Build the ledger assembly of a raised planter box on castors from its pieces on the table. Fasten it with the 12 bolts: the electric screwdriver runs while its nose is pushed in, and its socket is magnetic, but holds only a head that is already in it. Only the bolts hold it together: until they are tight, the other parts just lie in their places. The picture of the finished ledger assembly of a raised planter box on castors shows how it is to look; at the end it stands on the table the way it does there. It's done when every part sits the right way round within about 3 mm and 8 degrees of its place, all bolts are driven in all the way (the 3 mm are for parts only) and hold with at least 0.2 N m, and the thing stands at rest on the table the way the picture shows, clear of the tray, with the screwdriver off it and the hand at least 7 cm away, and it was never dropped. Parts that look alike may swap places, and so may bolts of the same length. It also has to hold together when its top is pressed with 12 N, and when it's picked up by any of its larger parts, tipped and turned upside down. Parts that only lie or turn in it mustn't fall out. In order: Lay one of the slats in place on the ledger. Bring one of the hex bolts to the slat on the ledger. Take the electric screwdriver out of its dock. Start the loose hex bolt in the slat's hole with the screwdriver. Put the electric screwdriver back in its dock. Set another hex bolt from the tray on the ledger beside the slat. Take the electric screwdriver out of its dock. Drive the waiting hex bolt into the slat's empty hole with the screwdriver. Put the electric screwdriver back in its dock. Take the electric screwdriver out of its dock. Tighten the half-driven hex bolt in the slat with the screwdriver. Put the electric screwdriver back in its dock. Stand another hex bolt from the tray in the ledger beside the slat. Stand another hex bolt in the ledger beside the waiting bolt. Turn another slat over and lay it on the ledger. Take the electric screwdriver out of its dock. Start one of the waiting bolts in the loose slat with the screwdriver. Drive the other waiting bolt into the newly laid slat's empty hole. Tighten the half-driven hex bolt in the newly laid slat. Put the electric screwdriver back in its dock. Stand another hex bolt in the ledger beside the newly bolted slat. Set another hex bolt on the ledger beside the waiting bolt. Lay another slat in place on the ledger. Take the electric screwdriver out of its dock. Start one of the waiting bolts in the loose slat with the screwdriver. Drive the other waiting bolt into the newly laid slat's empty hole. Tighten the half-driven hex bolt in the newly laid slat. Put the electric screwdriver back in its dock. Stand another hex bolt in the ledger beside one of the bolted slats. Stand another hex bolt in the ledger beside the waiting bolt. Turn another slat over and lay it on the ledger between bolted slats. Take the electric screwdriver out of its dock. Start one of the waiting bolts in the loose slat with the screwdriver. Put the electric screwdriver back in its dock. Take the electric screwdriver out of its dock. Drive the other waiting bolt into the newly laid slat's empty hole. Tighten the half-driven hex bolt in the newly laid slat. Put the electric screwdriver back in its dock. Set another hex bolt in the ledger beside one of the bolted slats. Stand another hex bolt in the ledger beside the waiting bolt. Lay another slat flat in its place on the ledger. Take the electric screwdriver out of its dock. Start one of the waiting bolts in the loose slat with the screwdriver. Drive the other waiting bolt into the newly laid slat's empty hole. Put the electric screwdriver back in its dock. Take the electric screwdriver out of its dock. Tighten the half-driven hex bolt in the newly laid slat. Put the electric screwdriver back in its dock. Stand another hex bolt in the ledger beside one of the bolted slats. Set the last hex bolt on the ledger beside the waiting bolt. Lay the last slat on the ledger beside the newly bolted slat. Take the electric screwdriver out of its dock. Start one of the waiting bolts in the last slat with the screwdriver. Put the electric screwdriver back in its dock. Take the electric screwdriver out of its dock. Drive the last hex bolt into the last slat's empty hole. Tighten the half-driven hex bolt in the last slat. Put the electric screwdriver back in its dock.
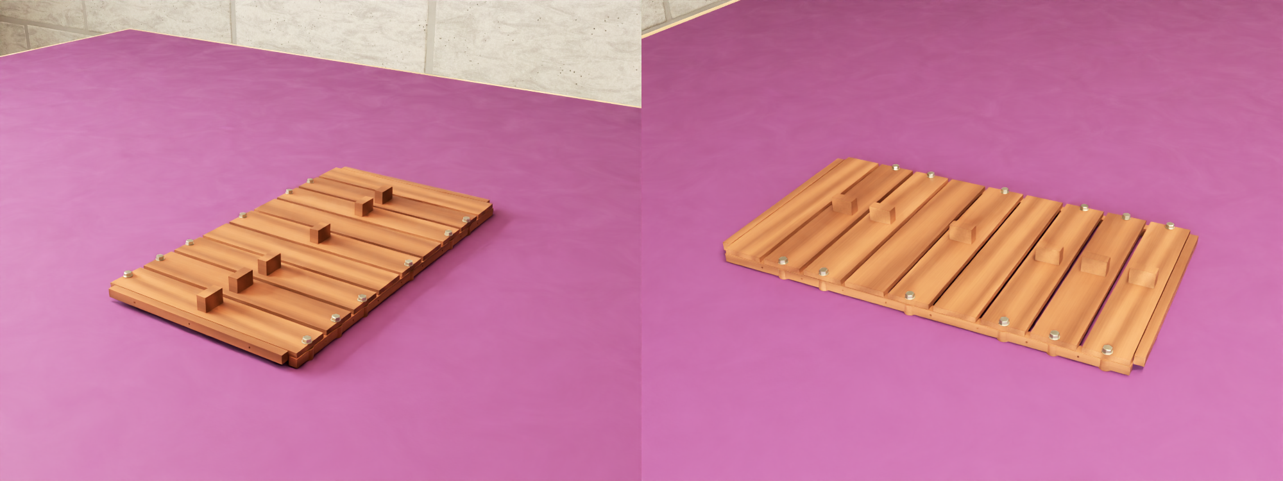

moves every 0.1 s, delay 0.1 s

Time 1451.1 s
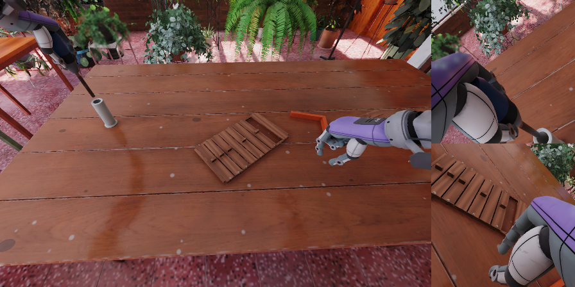C550 R572581316500600500447500585009t515530624i515564625m507544574r490540566e620551233 L398550376499600507505507400027t516473624i521431625m504432624r488435622e393539284 E513550

hold
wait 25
L505497500500501500500
L512494501500502500500m501509496
L523496502500504500500
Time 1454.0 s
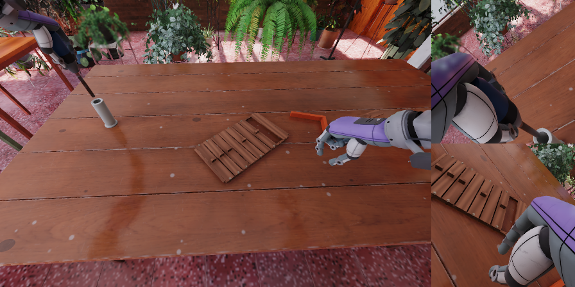C550 R572581316500600500447500585009t515530624i515564625m507544574r490540566e620551233 L398550376499600507504507400027t516473624i521431625m504432624r488435622e393539284 E513550

L536502502499507500500
L544506502499509500500
L548507502499510500500m500509497
L547507503499509500500
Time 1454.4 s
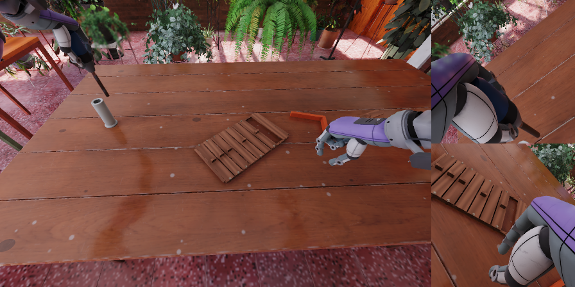C550 R572581316500600500447500585009t515530624i515564625m507544574r490540566e620551233 L412550377500600506495506400027t516473624i521431625m504432624r488435622e397542288 E513550

L548509504498509500500
L547510504498509500500
L547509502499509500500
L548508501499510500500
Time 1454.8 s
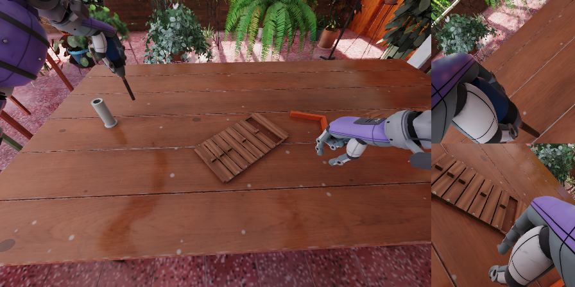C550 R572581316500600500447500585009t515530624i515564625m507544574r490540566e620551233 L433554378500600504481503402027t516473624i521431625m504432624r488435622e404545294 E513550

L549508501499510500500
L549508502499509500500
L546507502499509500500e520503512
L546507501499509499500
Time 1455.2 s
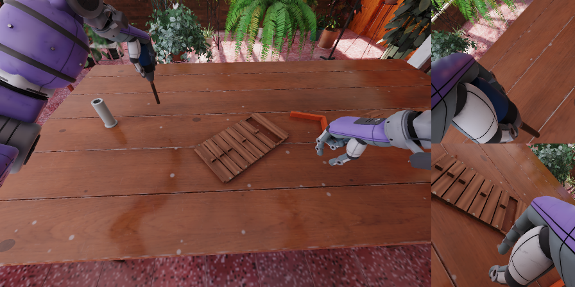C550 R572581316500600500447500585009t515530624i515564625m507544574r490540566e620551233 L451558379500600502469502405027t516473624i521431625m504432624r488435622e413548300 E513550

L547506501499509499500
L548506501499509500500
L550507501499510500500
L549508502499509500500
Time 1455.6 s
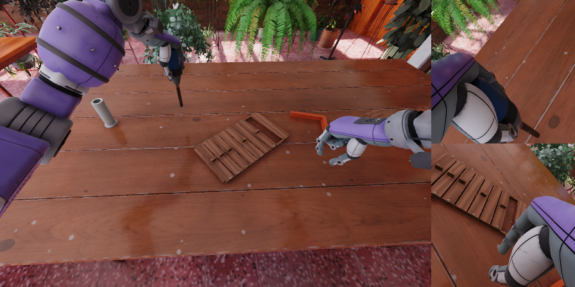C550 R572581316500600500447500585009t515530624i515564625m507544574r490540566e620551233 L474561380500600500455500411027t516473624i521431625m504432624r488435622e424549306 E513550

L548507502500509500500
L548507502500509500500
L549508502499509500500
L549508501499509500500
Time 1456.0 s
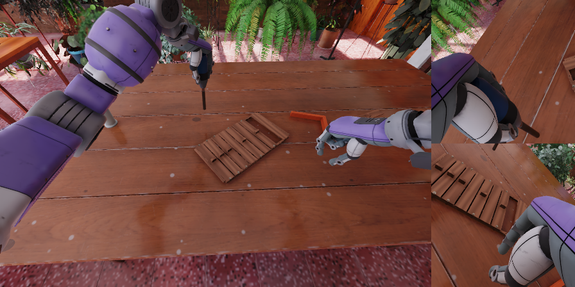C550 R572581316500600500447500585009t515530624i515564625m507544574r490540566e620551233 L495565381500600499443499418027t516473624i521431625m504432624r488435622e438549311 E513550

L549507501499510500500
L546506501500509500500
L546507501500509500500
L539506501500507500500
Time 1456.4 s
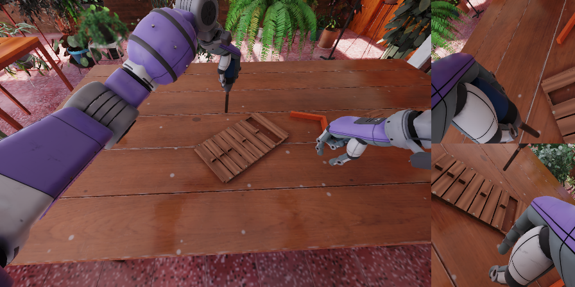C550 R572581316500600500447500585009t515530624i515564625m507544574r490540566e620551233 L515569381499600497432497426027t516473624i521431625m504432624r488435622e454547313 E513550

L528504501500505500500
L517503500500503500500
hold
hold
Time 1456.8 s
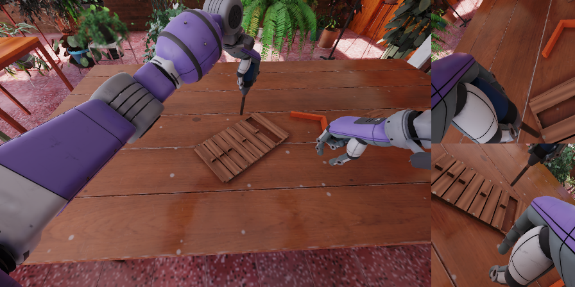C550 R572581316500600500447500585009t515530624i515564625m507544574r490540566e620551233 L527571382498600496427496432027t516473624i521431625m504432624r488435622e465543314 E513550

hold
hold
hold
L500500500
L500504498m501509496
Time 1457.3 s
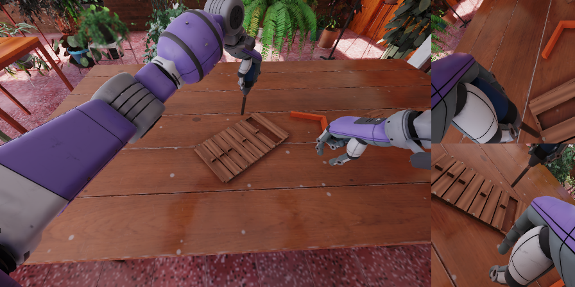C550 R572581316500600500447500585009t515530624i515564625m507544574r490540566e620551233 L528572382498600496427496432027t516473624i521431625m504432624r488435622e465543314 E513550

L499508496
L499510497
L499508499i500519495
L500504499
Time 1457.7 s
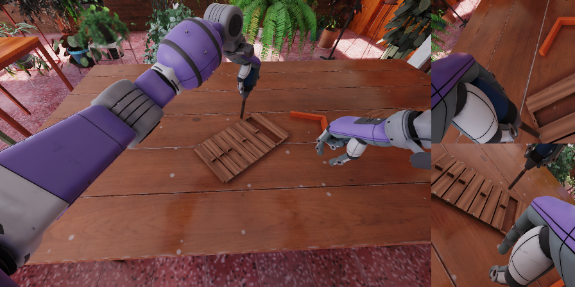C550 R572581316500600500447500585009t515530624i515564625m507544574r490540566e620551233 L528576381498600496427496432027t516473624i521431625m504432624r488435622e464546313 E513550

hold
hold
hold
Li498519494
L500499500
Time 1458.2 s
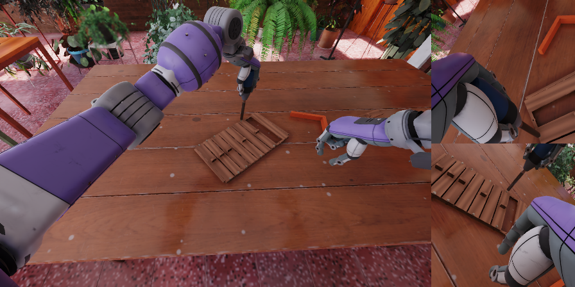C550 R572581316500600500447500585009t515530624i515564625m507544574r490540566e620551233 L528576380498600496427496432027t515473624i522431625m504432624r488435622e464547313 E513550

L500502500
L501505500
L501506500
L500506499
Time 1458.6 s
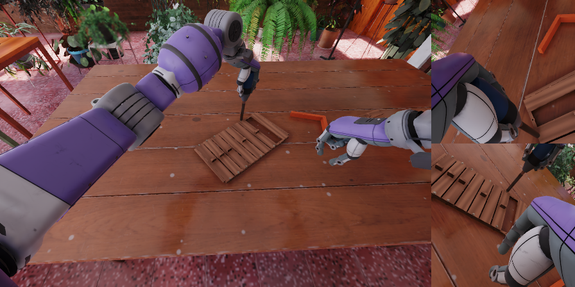C550 R572581316500600500447500585009t515530624i515564625m507544574r490540566e620551233 L528578381498600496427496432027t515473624i521431625m504432624r488435622e464547313 E513550

L499507499
L499509500
L499510500
L499511499
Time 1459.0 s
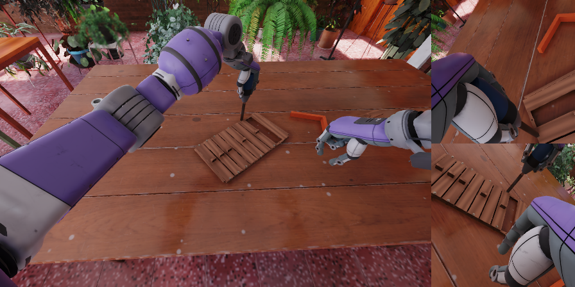C550 R572581316500600501447500585009t515530624i515564625m507544574r490540566e620551233 L528579381499600497427497432027t516473624i520431625m504433624r488435622e464548313 E513550

L499512500
L499511500m501508497
L499512499t497466486m501506498
L500513499t492466486i501520494
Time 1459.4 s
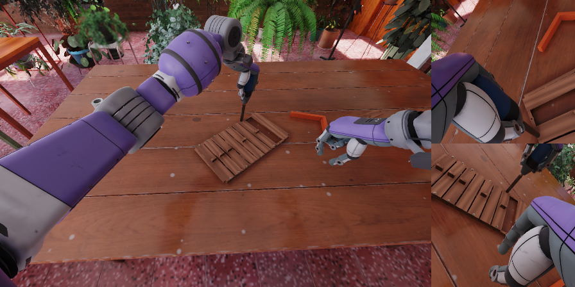C550 R572581316500600501447500585009t515530624i515564625m507544574r490540566e620551233 L528580381499600497427497432025t524473624i519431625m504436623r488435622e464549313 E513550

L500514499t499466486m500506499
L499515500t501466486
hold
hold
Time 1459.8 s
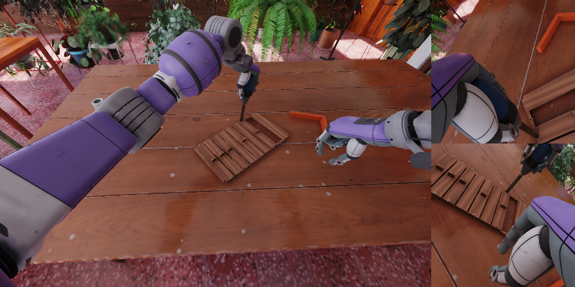C550 R572581316500600501447499585009t515530624i515564625m507544574r490540566e620551234 L528580381499600497427497432026t517474624i521431625m503433624r488435622e464549313 E513550

hold
L498516500
hold
hold
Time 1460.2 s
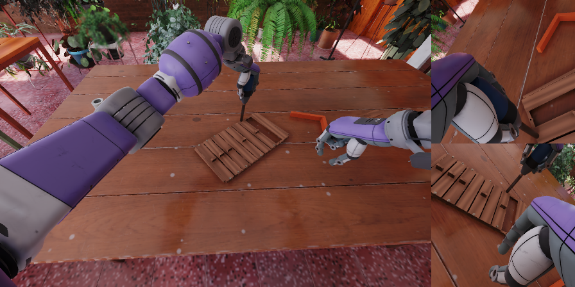C550 R572581316500600501447499585009t515530624i515564625m507544574r490540566e620551234 L529580381499600497426497432026t517474624i521431625m503433624r488435622e464549313 E513550

hold
hold
hold
hold
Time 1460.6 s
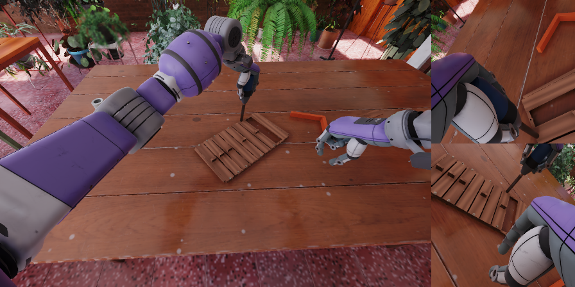C550 R572581316500600501447499585009t515530624i515564625m507544574r490540566e620551234 L528580381499600497426498432026t517474624i521431625m503433624r488435622e464549313 E513550

hold
hold
hold
hold
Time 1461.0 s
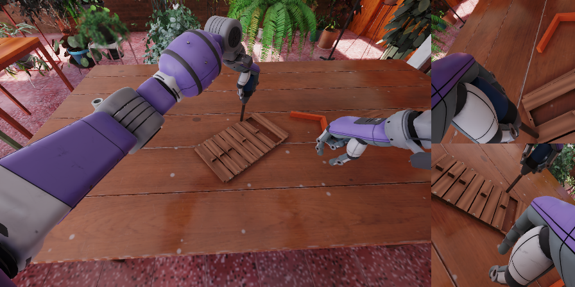C550 R572581316500600501447499585009t515530624i515564625m507544574r490540566e620551234 L528580381499600497426498432026t517474624i521431625m503433624r488435622e464549313 E513550

hold
hold
hold
hold
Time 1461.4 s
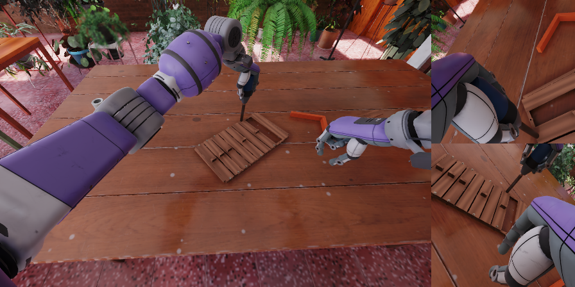C550 R572581316500600501447499585009t515530624i515564625m507544574r490540566e620551234 L528580381499600497426498432026t517474624i521431625m503433624r488435622e464549313 E513550

hold
hold
hold
hold
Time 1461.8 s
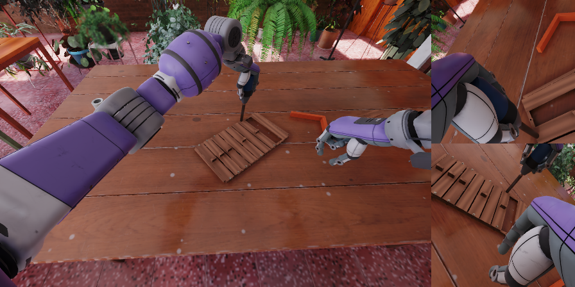C550 R572581316500600501447499585009t515530624i515564625m507544574r490540566e620551234 L528580381499600497426498432026t517474624i521431625m503433624r488435622e464549313 E513550

hold
hold
Le517520489
L499510500
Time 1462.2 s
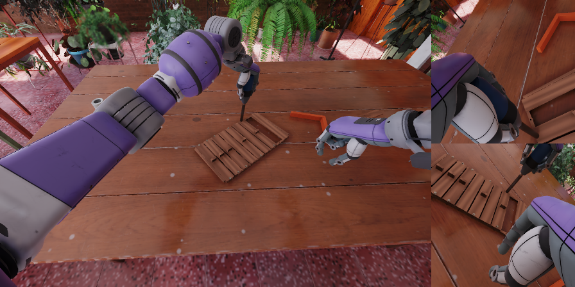C550 R572581316500600501447499585009t515530624i515564625m507544574r490540566e620551234 L528580381499600498426497432026t517474624i521431625m503433624r488435622e464549313 E513550

L499501500
L495497502499500498500
L488499504497500492500
L482503506495500487500
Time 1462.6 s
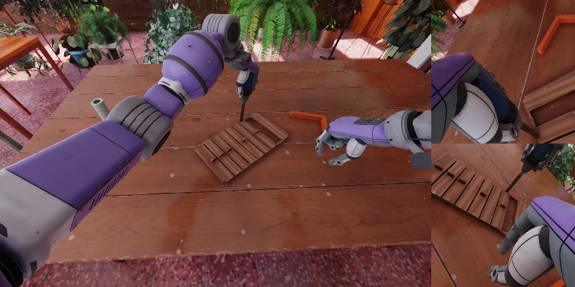C550 R572581316500600500447500585009t515530624i515564625m507544574r490540566e620551233 L527579381501600496426498432026t517474624i521431625m503433624r488435622e468552310 E513550

L478505507495500484500
L477508507495500483500
L477509506494500483500
L478510506494500483500
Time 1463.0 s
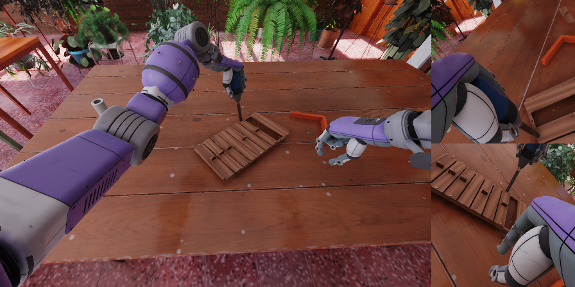C550 R572581316500600501447499585009t515530624i515564625m507544574r490540566e620551233 L519580383525596489427511432026t517473624i521431625m503433624r488435622e461556310 E513550

L481510505495500485500
L487507503496500490500m501508497
L494502501
L502495498500501502500
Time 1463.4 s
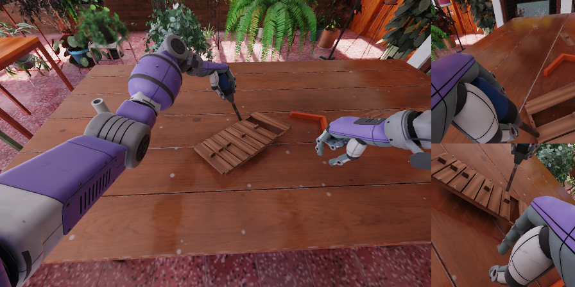C550 R572581316500600501447500585009t515530624i515564625m507544574r490540566e620551233 L513582385543588483431520431027t516473624i521431625m503433624r488435622e456559309 E513550

L510488497503501508500
L517483497504500514500
L521479498505500517500t503466486
L524481497506500518500
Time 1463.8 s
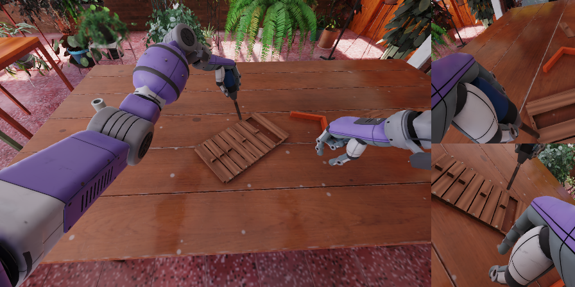C550 R572581316500600500447500585009t515530624i515564625m507544574r490540566e620551233 L518578384530594486428513432027t516473624i521431625m504433624r488435622e458556310 E513550

L524486495506500518500
L522492493505500517500
L519495494505500515500
L513497496504500510500
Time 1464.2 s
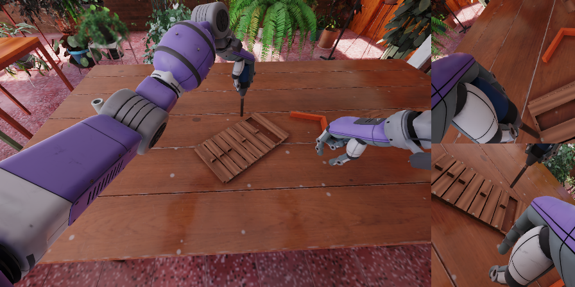C550 R572581316500600500447500585009t515530624i515564625m507544574r490540566e620551233 L526573382505600494426499432027t516473624i521431625m504433624r488435622e466549312 E513550

L506499498
L501499500500500501500t504466486
hold
hold
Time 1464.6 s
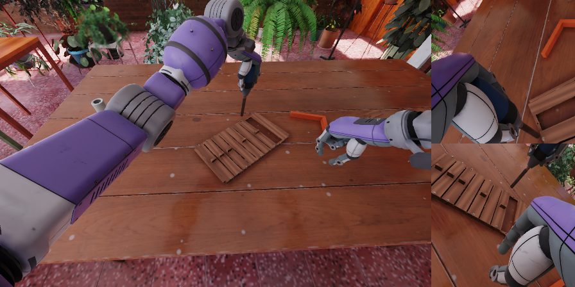C550 R572581316500600500447500585009t515530624i515564625m507544574r490540566e620551233 L528573382498600496427496432027t516473624i521431625m504433624r488435622e470547312 E513550

hold
hold
L502497497
L505493493
L512494485
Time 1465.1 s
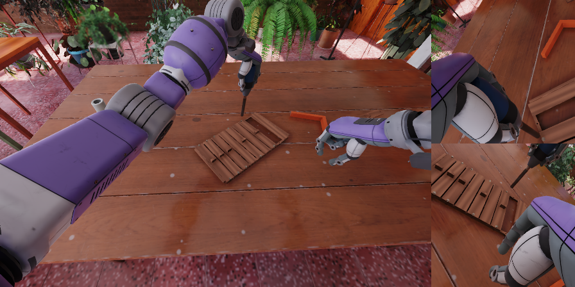C550 R572581316500600501447500585009t515530624i515564625m507544574r490540566e620551233 L529573382498600496427496432027t517473624i521431625m504433624r488435622e470547312 E513550

L520497476
L524500469
L526500466
L526501466500501499500
